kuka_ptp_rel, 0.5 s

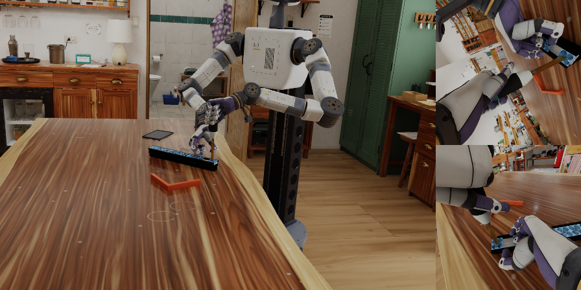R joints 48 13 -76 79 10 -40 109, 612 121 54, 12 70 -71, 98 -18 -1, 21, tips 17 22 106, 17 72 107, 6 43 74, -10 40 66, -21 39 60. L joints 38 38 -47 106 15 -46 -39, 666 169 190, 85 34 -40, -32 94 12, 0, tips 66 -96 78, 21 -32 80, 6 -27 64, -11 -25 55, -27 -28 48. Torso joints 705. Base. Camera 1831 1252 574, -72 -64 -28, -67 74 5

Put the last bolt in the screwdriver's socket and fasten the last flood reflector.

R: PTP_REL {A1 0.02, A2 -0.04, A3 -0.01, A4 -0.10, A5 0.04, A6 0.04, A7 -0.02}
R: GRIP(21.7)
L: PTP_REL {A1 0.47, A2 0.14, A3 -0.06, A4 -0.92, A5 0.75, A6 0.70, A7 -0.45}
